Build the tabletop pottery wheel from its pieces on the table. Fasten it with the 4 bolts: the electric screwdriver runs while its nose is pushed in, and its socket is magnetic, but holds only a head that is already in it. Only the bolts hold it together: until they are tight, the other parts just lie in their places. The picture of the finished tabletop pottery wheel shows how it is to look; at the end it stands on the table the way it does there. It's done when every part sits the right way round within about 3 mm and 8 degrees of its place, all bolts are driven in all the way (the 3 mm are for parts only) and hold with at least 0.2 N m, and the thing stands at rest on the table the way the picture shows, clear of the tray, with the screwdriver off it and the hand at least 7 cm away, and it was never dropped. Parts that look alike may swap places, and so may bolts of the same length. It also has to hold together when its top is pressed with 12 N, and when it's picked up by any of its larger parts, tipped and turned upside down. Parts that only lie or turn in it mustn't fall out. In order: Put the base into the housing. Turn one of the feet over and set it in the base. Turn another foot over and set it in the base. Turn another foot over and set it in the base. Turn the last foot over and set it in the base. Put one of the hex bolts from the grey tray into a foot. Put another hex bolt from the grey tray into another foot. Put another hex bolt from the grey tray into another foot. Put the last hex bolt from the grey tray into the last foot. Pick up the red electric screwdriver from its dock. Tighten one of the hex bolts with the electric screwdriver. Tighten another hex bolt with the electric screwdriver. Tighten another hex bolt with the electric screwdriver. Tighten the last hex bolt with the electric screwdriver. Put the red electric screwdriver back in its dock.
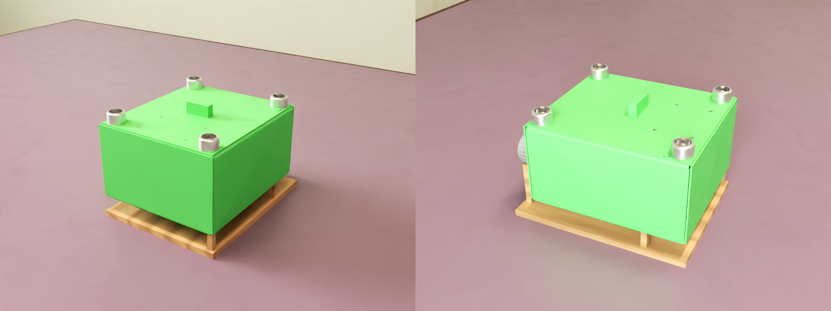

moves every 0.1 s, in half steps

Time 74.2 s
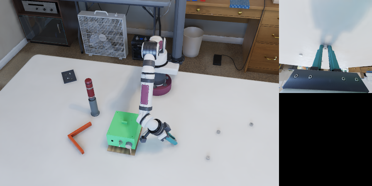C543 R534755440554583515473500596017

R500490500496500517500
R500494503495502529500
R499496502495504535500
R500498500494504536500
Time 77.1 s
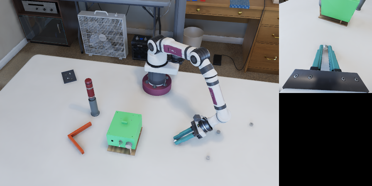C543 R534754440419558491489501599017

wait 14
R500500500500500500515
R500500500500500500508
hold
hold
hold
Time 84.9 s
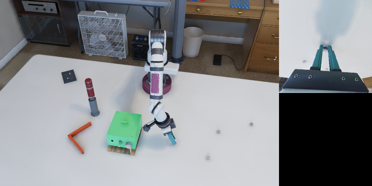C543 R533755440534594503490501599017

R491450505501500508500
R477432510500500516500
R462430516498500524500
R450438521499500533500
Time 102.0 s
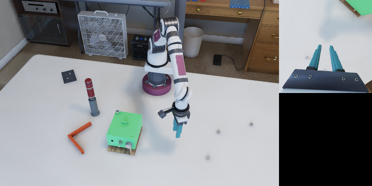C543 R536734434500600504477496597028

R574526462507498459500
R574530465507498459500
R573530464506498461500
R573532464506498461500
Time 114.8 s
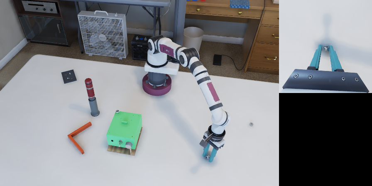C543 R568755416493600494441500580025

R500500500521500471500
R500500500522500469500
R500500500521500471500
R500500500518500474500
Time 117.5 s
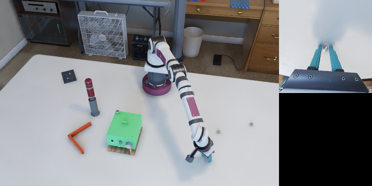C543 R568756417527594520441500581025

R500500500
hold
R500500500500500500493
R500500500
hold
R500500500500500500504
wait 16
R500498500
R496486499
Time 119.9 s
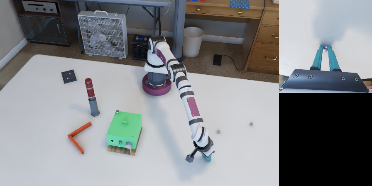C543 R568756417527594520441500581017

R488472498497500503500
R472466503491500511500
R453464508485500522500
R439464512482500529500
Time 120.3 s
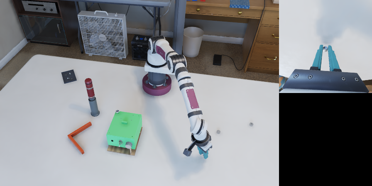C543 R562749417520597513441501581017

R433466516481498531500
R432468515479500532500
R430470510479500532500
R431472509479500532500
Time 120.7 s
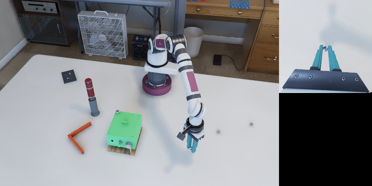C543 R547742420499600497441501580017

R431474509479500532500
R430474510481500533500
R430474510481502533500
R428474509478502534500
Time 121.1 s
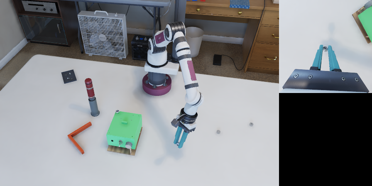C543 R532737422477596482441500580017

R427476511478500534500
R429478512479500532500
R430478510479502532500
R433478510476502532500
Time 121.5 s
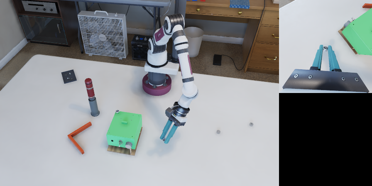C543 R517732425456584468441500580017

R434478509476500532500
R434478509478500534500
R431480509479502532500
R430482508478502531500
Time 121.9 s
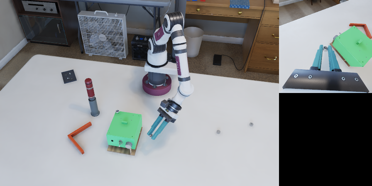C543 R503727427439566455440500580017

R430482508476500532500
R434486509476500532500
R438492510479502529500
R448500507481500523500
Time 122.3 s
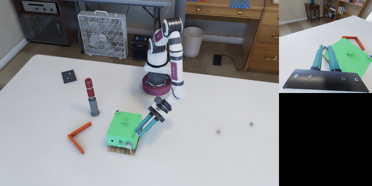C543 R489724428428543446441500580017

R462510506486500517500
R480516502492500509500
R493520502
R499514502499500502500
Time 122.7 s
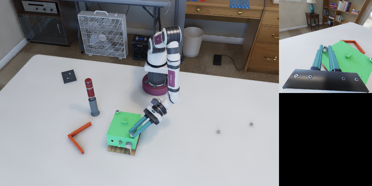C543 R484727429425534444440501580017

R500506500
R500502500
hold
hold
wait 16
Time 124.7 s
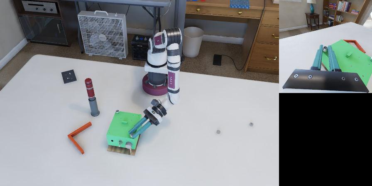C543 R484728429425533443440501580017

R500504500
R500508500
hold
R500502500
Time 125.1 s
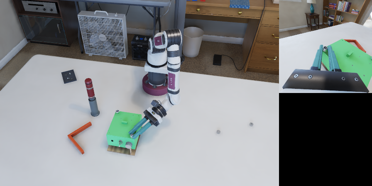C543 R484729429425533443440501580017

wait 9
R500502500500500500514
R500502500500500500511
hold
hold
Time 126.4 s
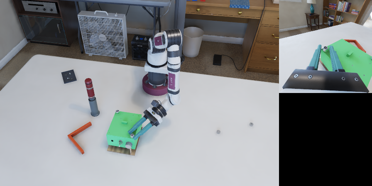C543 R484729429425533443440501580028

hold
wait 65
R500498500
R500486500
R506474502503500497500
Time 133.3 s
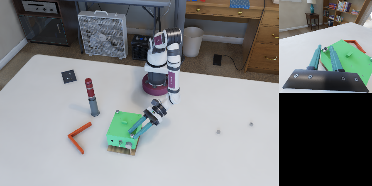C543 R484728429425533443440501580028

R528476507509500489500
R550486512513500480500
R563494515518500474500
R570502515521500471500
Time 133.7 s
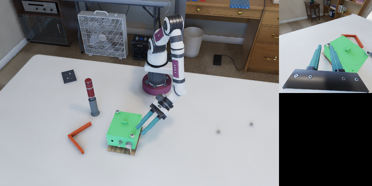C543 R495724432431550448440501580028

R573508515522500469500
R574510516522500469500
R574512516522500469500
R573512515522500469500
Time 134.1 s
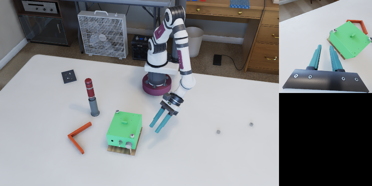C543 R510727436444571458441500580028

R573514515522500469500
R573516515524500468500
R573518515524500468500
R571516516524500468500
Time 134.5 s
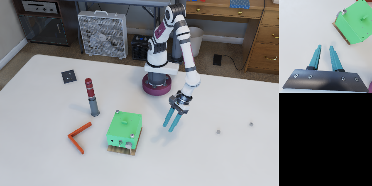C543 R525730439462588472441500581028

R571516516522500469500
R573516518522500469500
R576516517524500468500
R577514516524498468500
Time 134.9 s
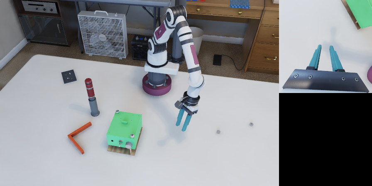C543 R541733443482598487441500581028

R576516515524498468500
R573518515522500466500
R571518516522502466500
R573518518522500469500
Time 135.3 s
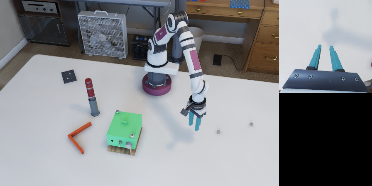C543 R557737446504600503441500581028

R576522517524500468500
R574524516522500466500
R574526516522500466500
R574526516521500468500
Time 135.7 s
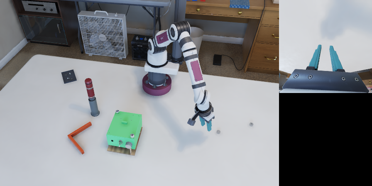C543 R573742450526595519441500581028

R573526515522500469500
R568528514521502471500
R557528512517502473500
R544526509512500479500
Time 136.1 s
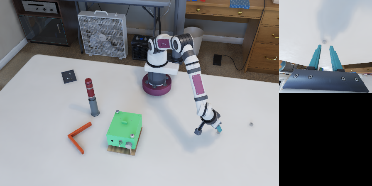C543 R585747453541586531441500581028

R525526504507500488500
R509524502
R502514501
hold
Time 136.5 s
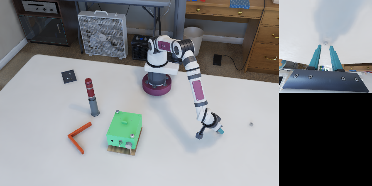C543 R588752453546582534441500581028

hold
hold
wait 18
R500506500
R499514502
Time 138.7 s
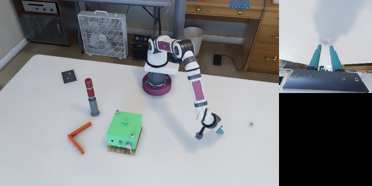C543 R588753453546582534441500581028

R499518502
R498516499
R501510498
hold
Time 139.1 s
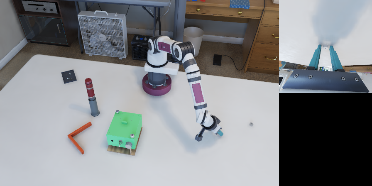C543 R588755453546582534441500581028

hold
R499500502501500498485
hold
hold
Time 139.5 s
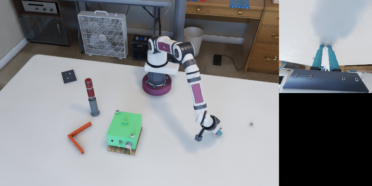C543 R588755453547582534441500581017

R500502500500500500493
hold
hold
R500500500499500502504
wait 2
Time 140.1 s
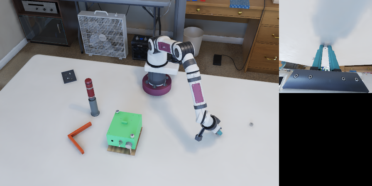C543 R588756453546582534441500581017

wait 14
R500496500497500503500
R501490498495502509500
R501490498489502520500
R499494502485502529500
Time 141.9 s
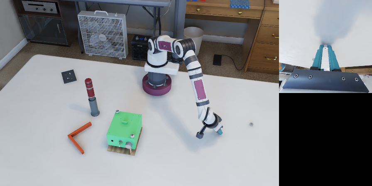C543 R588754453540587530442499581017

R499496502482502532500
R502498501481504531500
R503500500481504531500
R501502498481502533500
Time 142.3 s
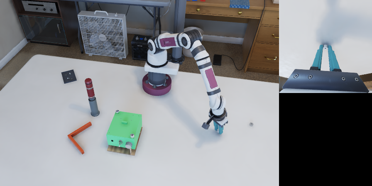C543 R588754454519597516444498583017

R500502500481502533500
R499502502481504533500
R500500500479504532500
R500498500479504532500
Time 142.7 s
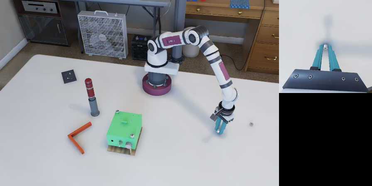C543 R588754453495600501447497584017

R500498500482504532500
R499498502482504532500
R500498500479502532500
R500496500479502532500
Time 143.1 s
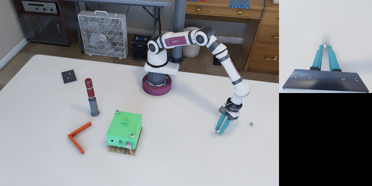C543 R588753453472595487450497586017

R500498500481502533500
R499500502482504532500
R499500502481504531500
R500500500479502532500
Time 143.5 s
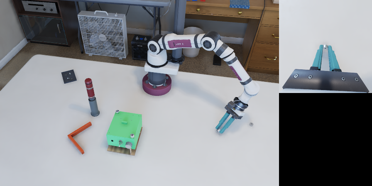C543 R588752453450583475453498588017

R500502500479502532500
R500502500479502532500
R500504500482502529500
R500506500486502524500
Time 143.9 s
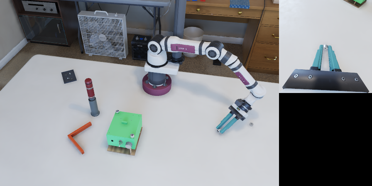C543 R588753453432565465455500589017

R499510502492502517500
R498512499495500509500
R498508499
hold
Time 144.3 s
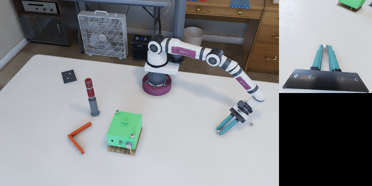C543 R588754453427557463455500589017

hold
hold
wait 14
R500500500500500500515
R500500500500500500508
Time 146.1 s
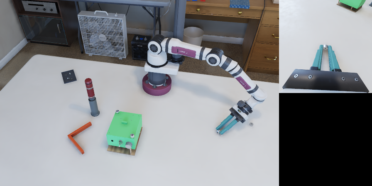C543 R588755453427557463455500589017

hold
hold
hold
hold
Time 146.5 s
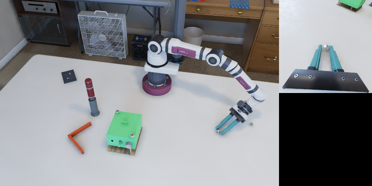C543 R588755453427557463455500589025

R500498500501500498500
R501496498503500493500
R500494497506500487500
R498496499510500478500
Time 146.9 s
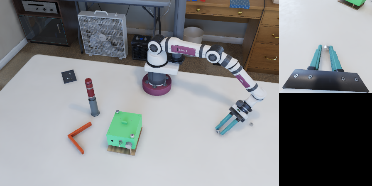C543 R588754453431564465455501589025

R497498500515500471500
R499500502516502467500
R500500500516502467500
R498500499516502467500
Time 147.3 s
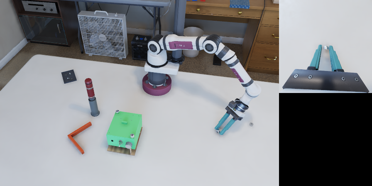C543 R588754453449582474456501590025

R498502499516500467500
R500502500516500467500
R500502500516502467500
R498500499516502467500
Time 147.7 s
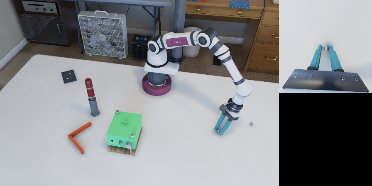C543 R587755453470594485456501590025

R498500499516500467500
R500502500516500467500
R500502500516500467500
R500502500516500467500
